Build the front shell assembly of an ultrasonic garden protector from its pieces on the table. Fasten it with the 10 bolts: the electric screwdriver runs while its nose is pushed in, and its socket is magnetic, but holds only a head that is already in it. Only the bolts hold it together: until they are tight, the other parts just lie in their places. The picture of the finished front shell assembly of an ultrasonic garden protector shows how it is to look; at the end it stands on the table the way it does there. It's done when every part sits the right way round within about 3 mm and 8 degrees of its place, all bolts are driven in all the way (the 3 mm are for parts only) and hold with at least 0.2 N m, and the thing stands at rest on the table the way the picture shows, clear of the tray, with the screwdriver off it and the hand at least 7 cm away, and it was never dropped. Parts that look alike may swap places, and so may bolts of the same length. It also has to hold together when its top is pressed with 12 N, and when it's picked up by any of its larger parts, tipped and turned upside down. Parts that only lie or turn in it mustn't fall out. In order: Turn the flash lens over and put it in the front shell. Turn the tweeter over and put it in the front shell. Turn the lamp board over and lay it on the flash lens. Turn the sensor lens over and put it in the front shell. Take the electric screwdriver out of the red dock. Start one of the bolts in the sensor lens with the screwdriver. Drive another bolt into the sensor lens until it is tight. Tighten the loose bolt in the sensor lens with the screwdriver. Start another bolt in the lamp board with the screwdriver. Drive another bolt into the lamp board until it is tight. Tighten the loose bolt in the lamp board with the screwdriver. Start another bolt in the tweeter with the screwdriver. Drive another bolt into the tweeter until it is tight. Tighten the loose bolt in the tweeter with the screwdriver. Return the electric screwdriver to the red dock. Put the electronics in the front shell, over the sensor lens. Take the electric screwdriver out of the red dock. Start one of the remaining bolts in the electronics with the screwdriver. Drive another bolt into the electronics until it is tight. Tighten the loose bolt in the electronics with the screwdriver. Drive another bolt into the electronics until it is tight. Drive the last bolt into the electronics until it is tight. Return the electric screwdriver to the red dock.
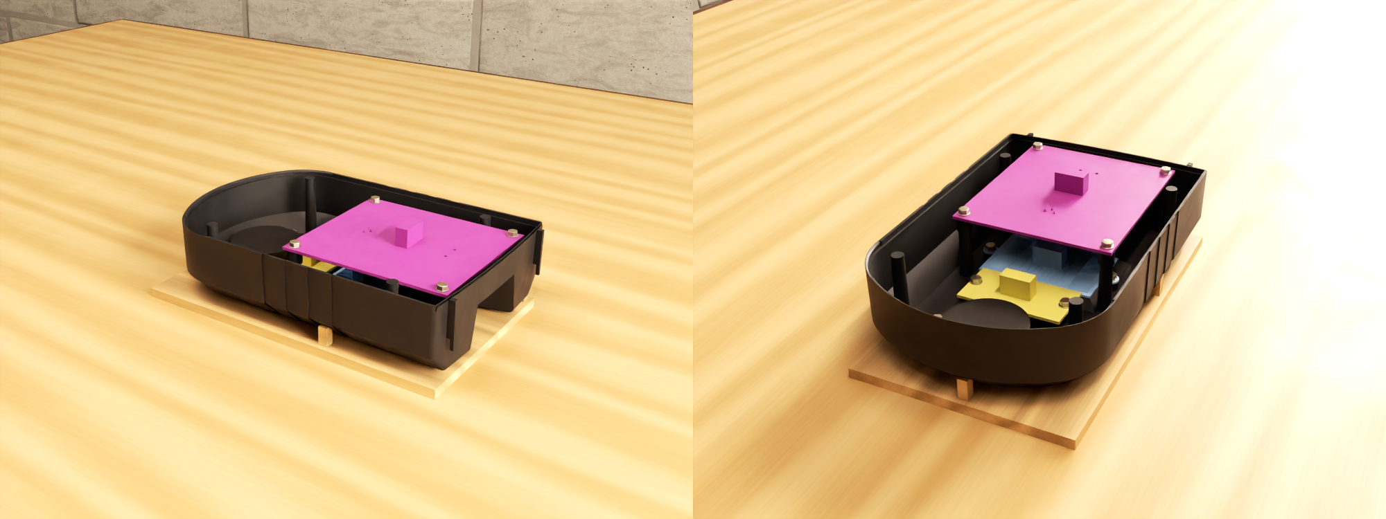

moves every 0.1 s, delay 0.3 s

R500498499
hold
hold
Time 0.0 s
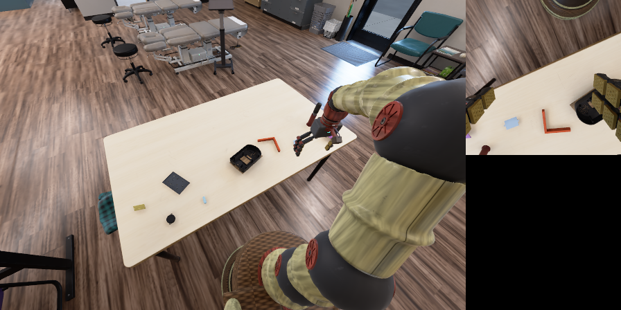C554 R585655363500600501401500488132e552534277

hold
R499499498
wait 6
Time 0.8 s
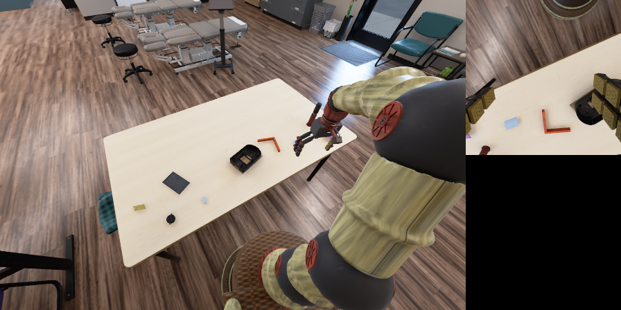C554 R585655363500600501401500488132e552534277

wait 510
R500502499
R500509499e501511503
R499516499e500520502
R499522499e500527501
R499525499e500529501
R500530498e501533502
R500533498e500536502
R500534499e500538502
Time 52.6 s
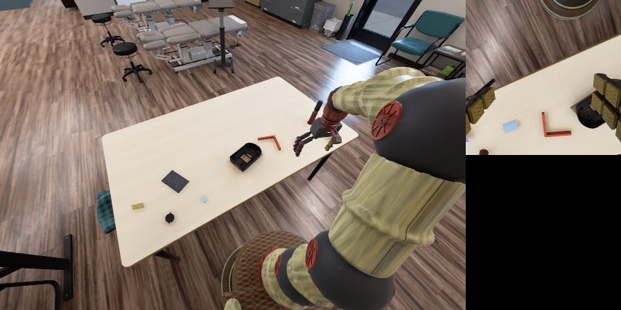C554 R584655363500600501401500488132e552534277

R499535499e500538502
R499535499e500537502
R499532499e500534502
R500528499e500531502
R500523499e500526501
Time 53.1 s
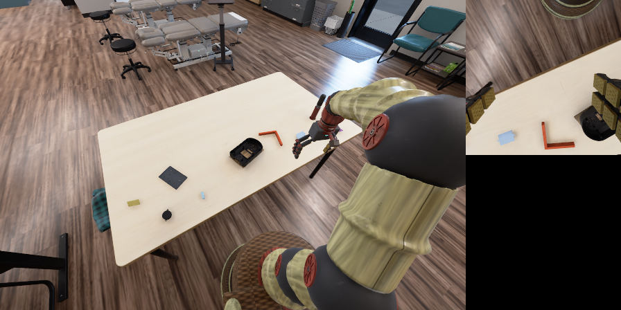C554 R585660363500600501401500488132e552540277

R500518499e500521502
R500512499
R500506499
hold
R499500498
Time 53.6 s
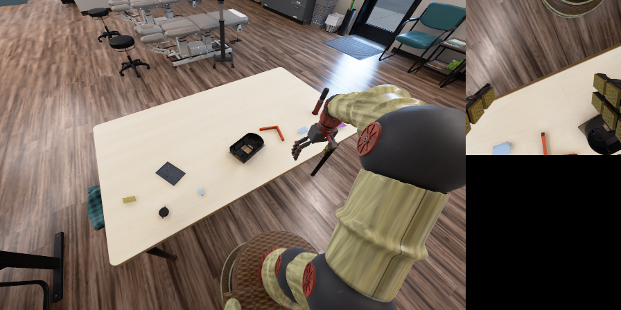C554 R585663363500600501401500488132e552542277

hold
hold
hold
hold
hold
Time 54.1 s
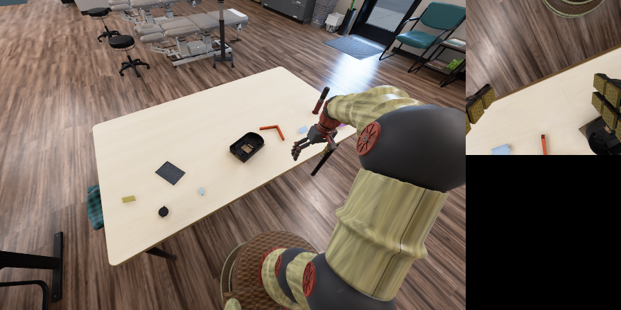C554 R585664363500600501401500488132e552542277

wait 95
R498498499500499500500
R494498498500497500500
R486499497500494500492
R475499495500489500500
R464498494500484501485
R454497493500479501500
R448499492500477502478
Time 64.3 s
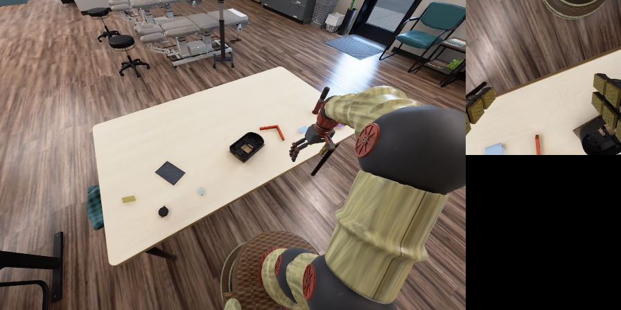C554 R581664363500600501402500482132e551542277

R446500491500476502500
R446501491500475502478
R445502491500475502500
R445504491500475503490
R445506491500475503500
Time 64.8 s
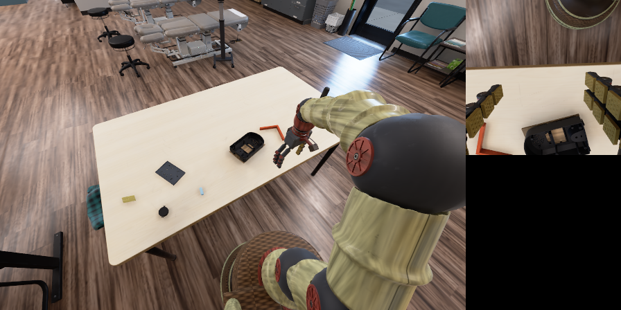C554 R557664359498600500415499447110e545540271

R446507491501475503490
R447509491501475503500
R448510491500475503490
R449511492500476503500
R450512493501477503491
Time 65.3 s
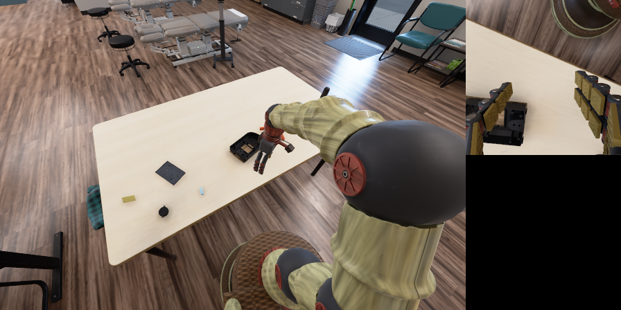C554 R530667355496600500446498416088e540540268

R450514492501477503500
R450515492501477503495
R451517492501477503500
R451518493501478503500
R451519493501477503500
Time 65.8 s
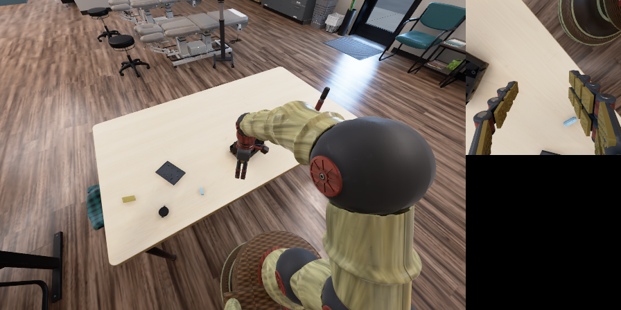C554 R504674351494600498485497401072e534542272

R451520493501477503500
R451521492501477503500
R452521492501478503503
R457519493502480503500
R465516494501484503500
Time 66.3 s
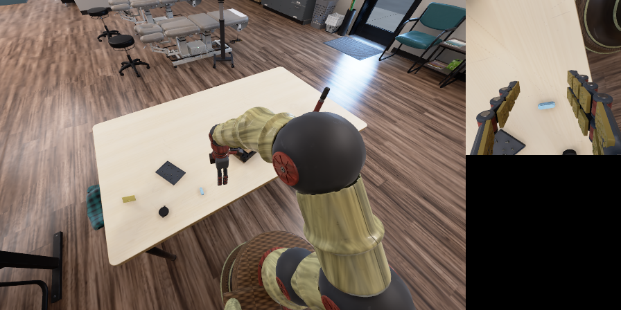C554 R479684348493600497525499403071e525546279

R476510496501489502500
R486506497501493502500
R494501499501496502496
R499499499500499501500
hold
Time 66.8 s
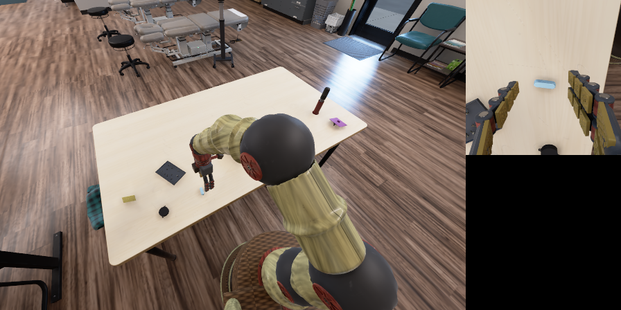C554 R461693345492600496551501414074e514552285

R501499499500500500506
hold
hold
hold
hold
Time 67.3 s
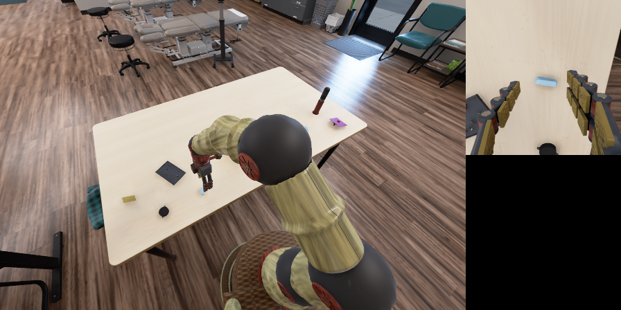C554 R460693345491600496553501415069e513552285

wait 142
R500500499500500500495
R500503498
R499509497500501500487
R497516495e494512505
R497520493500501501487
R497521493
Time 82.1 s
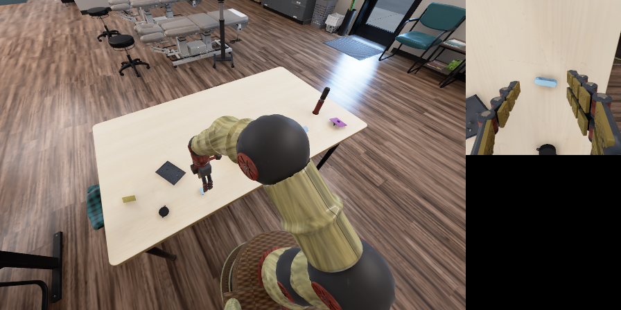C554 R460695344491600496553501415070e513553286

R498516496
R499514497
R500510499
R501507499
R501506499
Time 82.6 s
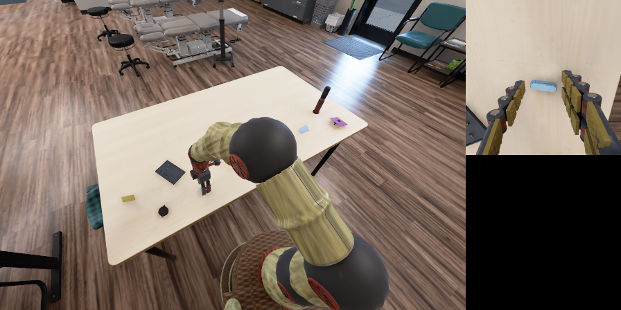C554 R458703342491599496552501415055e510556288

R501504499
R500502499
hold
hold
hold
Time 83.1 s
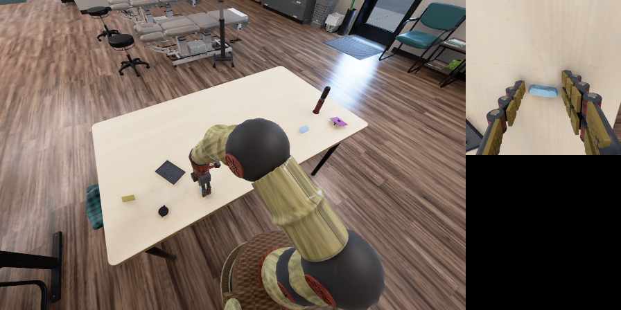C554 R458707342490599496552501415055e508558290

R501498499500500500484
hold
hold
hold
hold
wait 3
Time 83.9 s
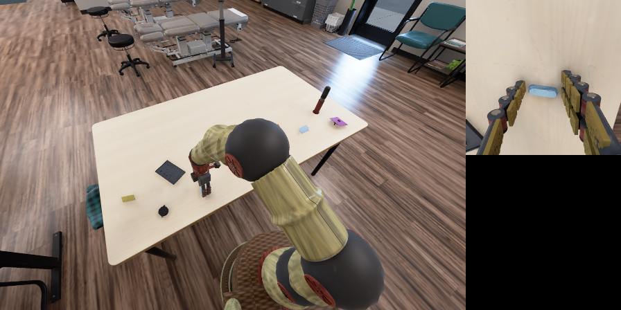C554 R458707342491599496552501415050e508559290

hold
R500499500500500500492
hold
hold
hold
R501499499
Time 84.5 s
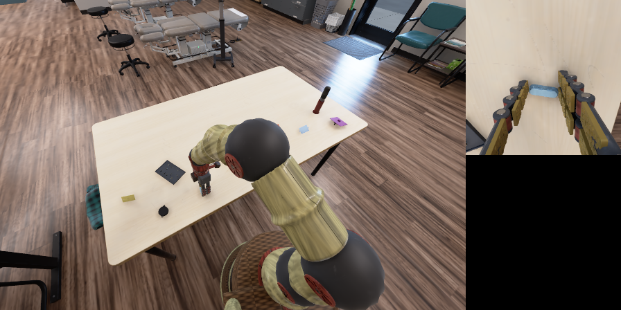C554 R458707342491599496552501415044e508559290

hold
hold
R501499499500500500504
hold
hold
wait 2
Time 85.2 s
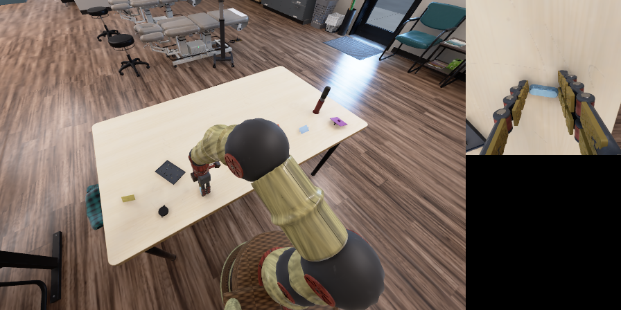C554 R458707342491599496552501415044e508559290

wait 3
R501498499
R501496499
R501492499502499499500
R500487500504498497500
R499483499508496493500
R499480497512494488500
R498480496516492484500
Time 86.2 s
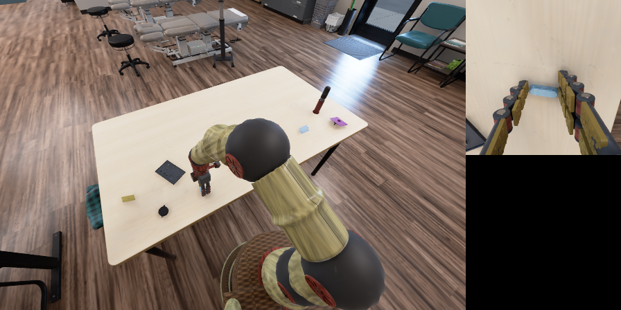C554 R458706342491600496552502415044e508558289

R497481496520490480500
R496485497521489477500
R495488497521489476500
R496494497520490475500
R496499497520490474500
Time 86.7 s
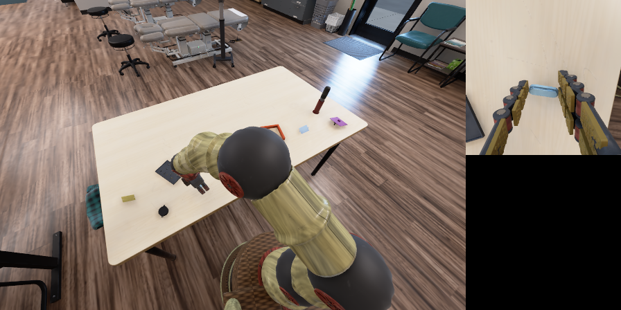C554 R457698341512598518563507423044e504555280

R496504497520491474500
R496508496519492473500
R497512496518493474500
R497514496516494475500
R498515496513495479500
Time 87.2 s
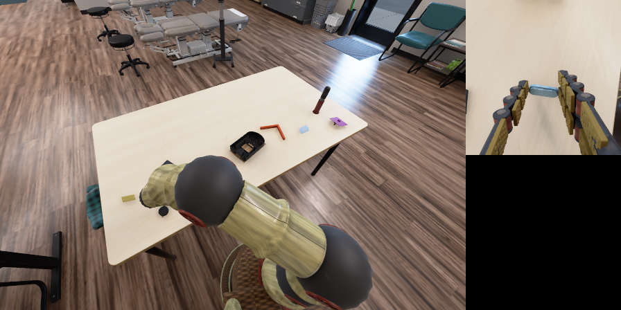C554 R455696341543573553578500437044e486565274

R499514496509497485500
R501511497505498491500
R502506499
R502502500
hold
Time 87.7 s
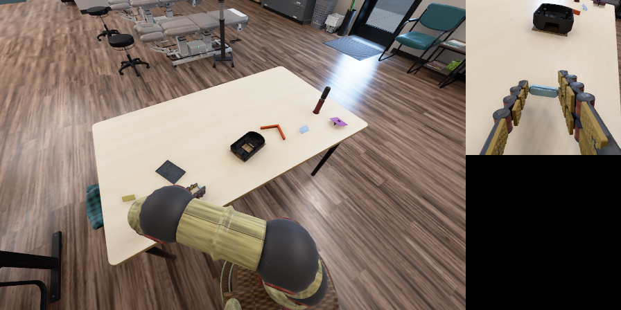C554 R454702340559537571580484442044e466588272

hold
hold
hold
hold
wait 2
R501500499
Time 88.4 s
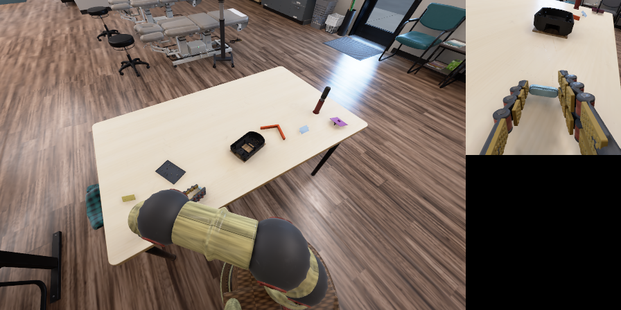C554 R454704340560535572580482443044e464591272

R501501499
R501502499
R501501499
R501501499
R501501499
R501502499
R501498499
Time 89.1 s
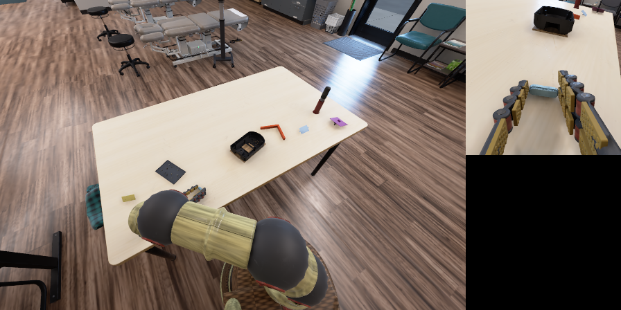C554 R454706339560534572580482443044e463592272

hold
hold
hold
hold
hold
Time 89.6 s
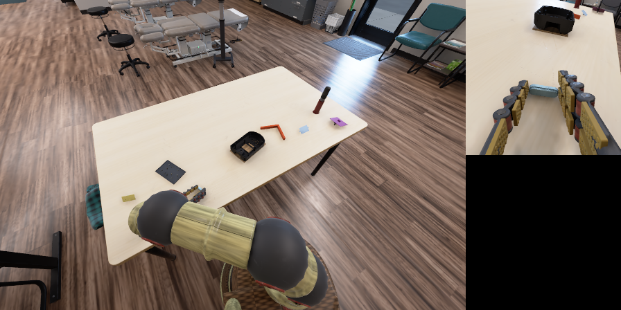C554 R454706339560535572580482443044e463592272

R501498500501500500519
hold
R501498499500500500500
hold
hold
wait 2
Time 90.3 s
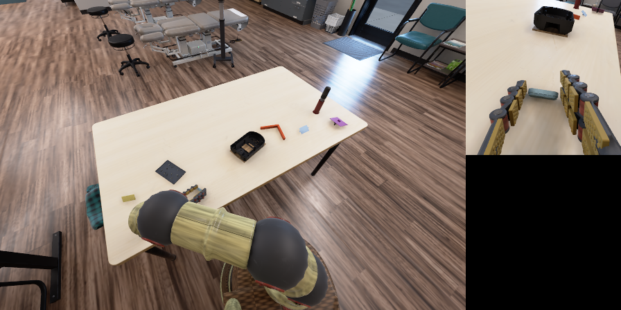C554 R454706339560534572580482442055e463592272

R501498500
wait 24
R501496499500500501500
R501491499500501503500
R501486499501502507500
R502483500501504512500
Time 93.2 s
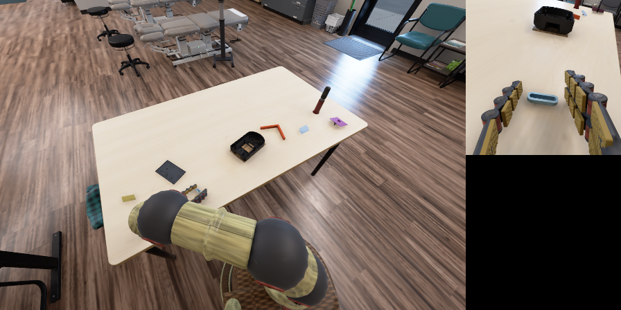C554 R454706339560534572580482443063e463592272

R502482500501507517503
R502483500500509522503
R501486500500511526503
R502489500500513527503
R502491500499515527495
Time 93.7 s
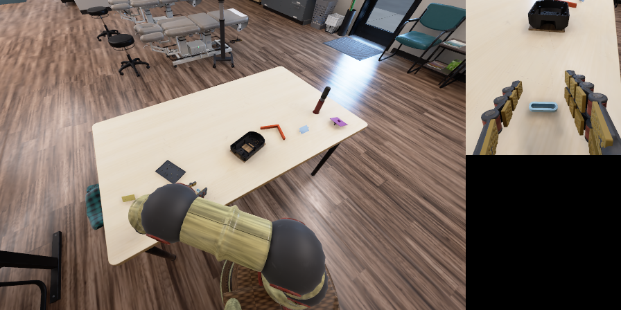C554 R454700340557545569578498437063e469583272

R501493500498517527500
R501495500498518526500
R502497500497519525505
R502497500497520524500
R502498500496521524500
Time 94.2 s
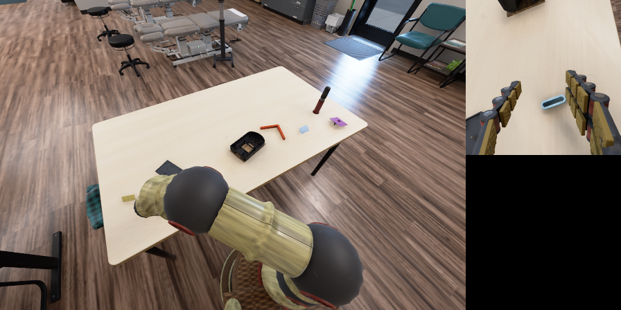C554 R454696340545570555552529420066e483569273

R502498500495521522500
R501498500494522521500
R501498499493523520500
R502499499492524519500
R502499500491524518503
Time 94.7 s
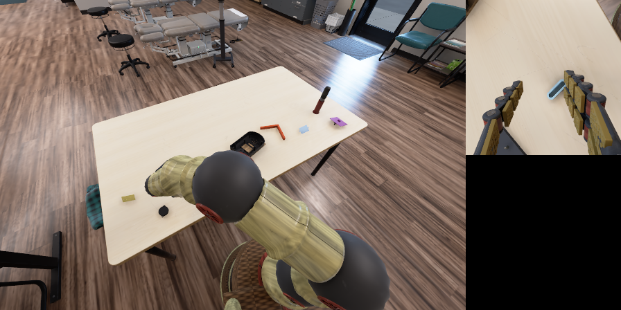C554 R454696340529588537506536407061e496561275

R502499500490525517503
R502498500489524515494
R502498499490522512500
R501498499491518509500
R501498499494512507505
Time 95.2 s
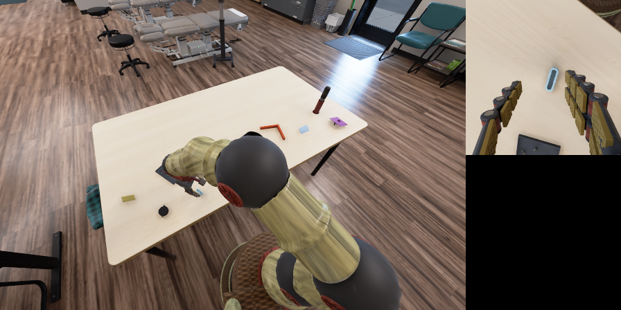C554 R453696339510599514457517411064e505557279

R501498500496507504500
hold
hold
R501498499
hold
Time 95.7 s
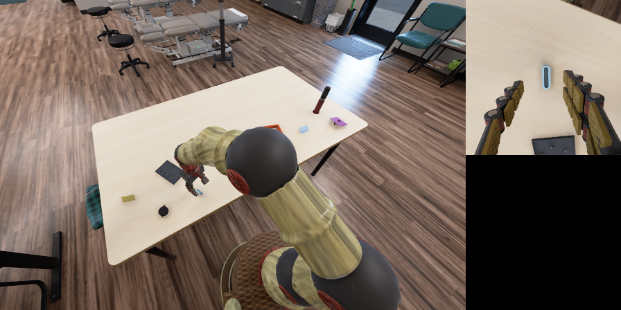C554 R453696339499600501436500423059e508556282

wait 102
R501499499500500500495
R501500499
R500503499500501500483
R499507498
R499511498500501500472
R499512498
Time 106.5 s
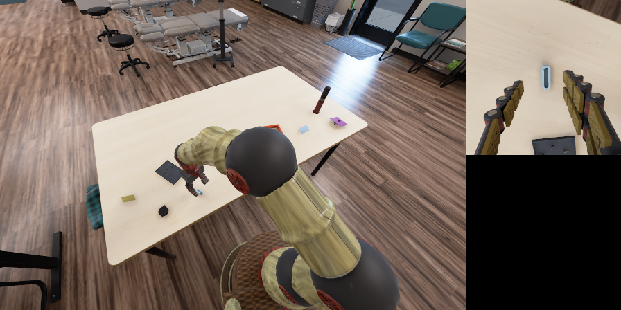C554 R453697339499600501436500423059e508556283

R500512498500500500483
R500512498500500500500
R500511498
R500508499
R501504500
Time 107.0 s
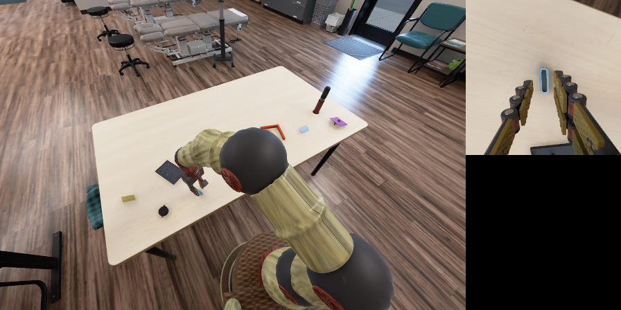C554 R453702339500600501435500424027e506559285

hold
hold
hold
hold
hold
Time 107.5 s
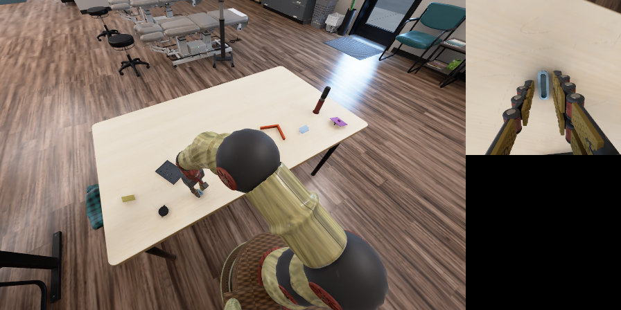C554 R452707339500600501435500424027e504561286

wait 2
R501499499
R501500499
R501502499
R500502499
R500502499
R501501499
R501498499
hold
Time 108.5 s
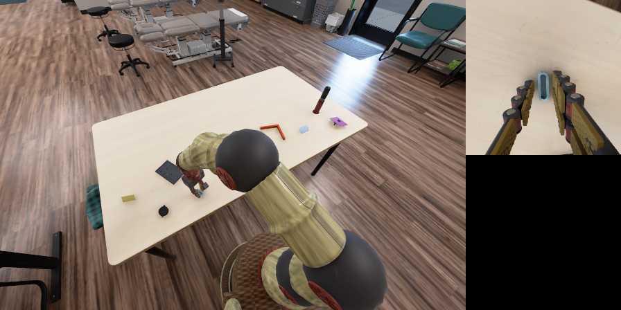C554 R452708338500600501435500424027e503561287

hold
hold
hold
hold
hold
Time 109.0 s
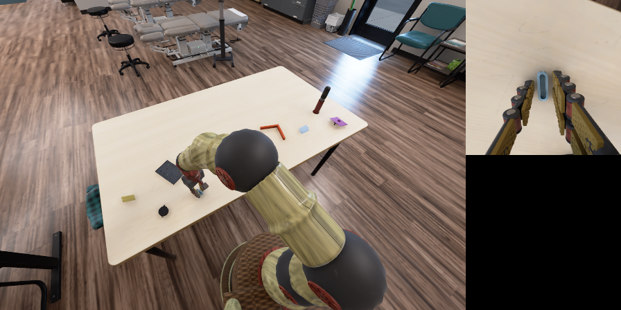C554 R452708338500600501435500424027e503561287

hold
hold
R501497500
R501495500500500500485
R501495499
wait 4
R501498500500500500495
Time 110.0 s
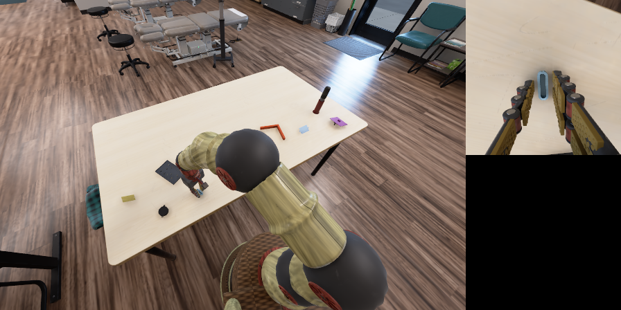C554 R452707338500600501435500424026e504561287

hold
hold
hold
hold
hold
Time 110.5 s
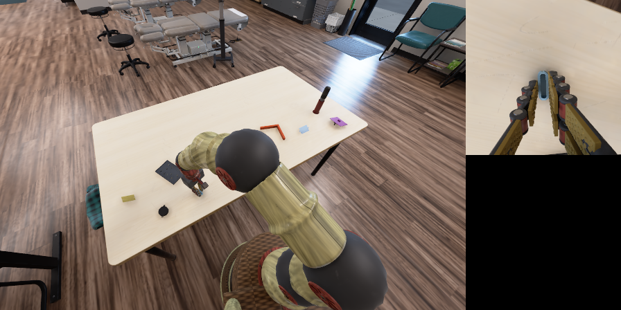C554 R452707339500600501435500424015e504561287

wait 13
R501498499
R501495499
R502491501
R505486505
R511483510
R518482517500501500500
R524482524
R528482530
R531482534500501499500
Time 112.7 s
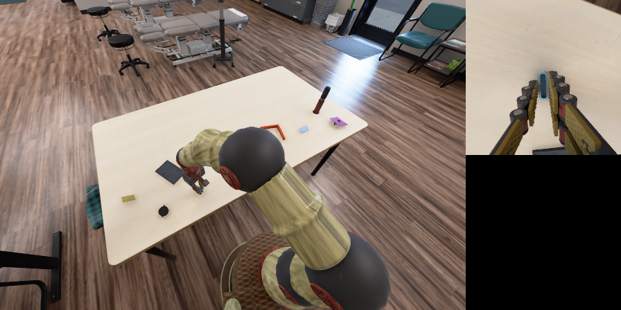C554 R454702341500600501435500424015e506559286

R534482535500502499500
R536483536
R537484538501502499500
R538486540
R538488542
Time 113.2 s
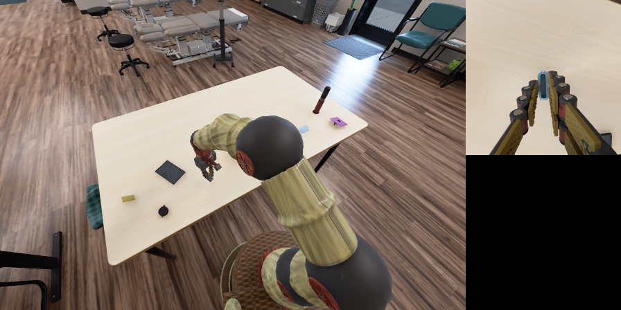C554 R468694356500600500434500425015e513556290

R539490542501501500500
R539493541501502499500
R539494542501502499500
R539497541
R539500541501501500500
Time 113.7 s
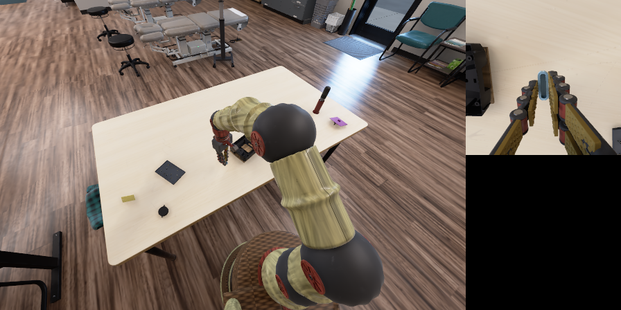C554 R487688376500600500432500426015e520557298

R539503540501502499500
R538505540
R538507540501501499500
R537508538502501500500
R534507536502502500500
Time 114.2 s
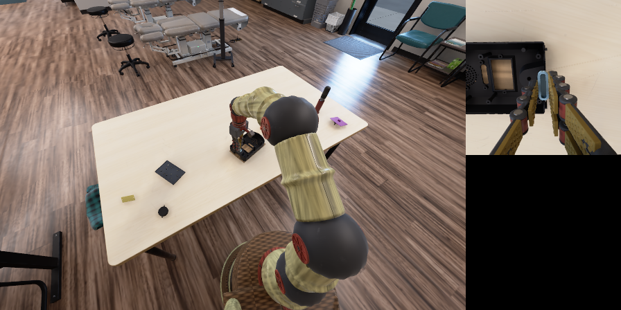C554 R506688397500600500430500429015e526562311

R528505529
R520503521
R512501512
hold
R501498500
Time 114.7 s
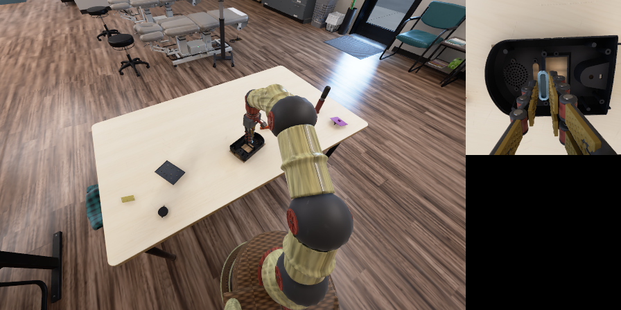C554 R523692415500600500428501430015e533571323

hold
hold
hold
hold
hold
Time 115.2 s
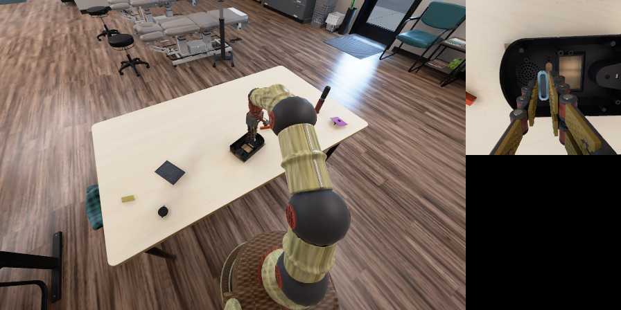C554 R526693419501600501428502430015e534573325

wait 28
R500500497
R499501496
R498504494499500501500
R497507494
R498511495
R500513497500500501500
R501513498
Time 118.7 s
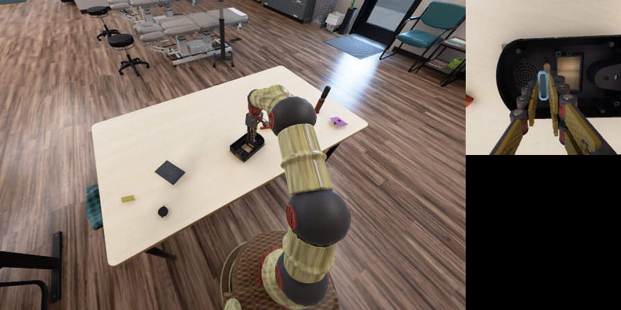C554 R525694418501600501428501430015e534573325

R501513499
R501509499
R501505499
R501501499
hold
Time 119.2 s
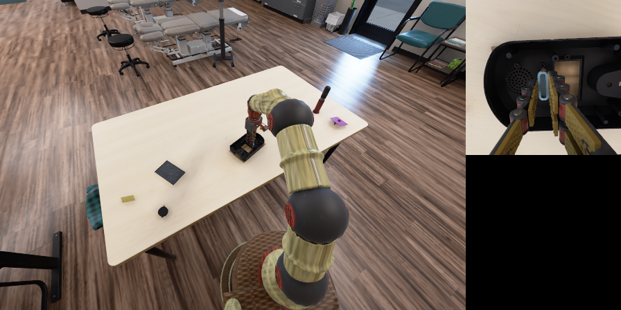C554 R524701417499600500428500430015e534576327

hold
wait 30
R501499499501501499500
R501500499
R500501499501500500500
hold
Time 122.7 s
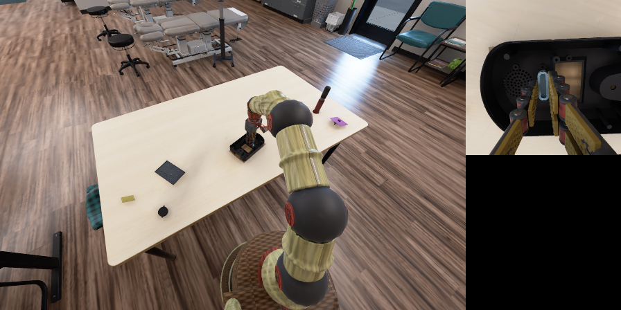C554 R525703417499600500428500430015e534577327

R501500499
R501498499
hold
hold
hold
hold
